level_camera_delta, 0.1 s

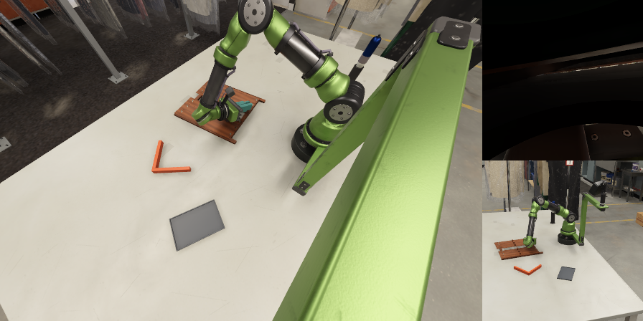R 28 487 529, 74 34 58, -61 0 79, 6. Camera 528, 0 88 48, 100 0 0

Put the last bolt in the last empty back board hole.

R502502497500500500494
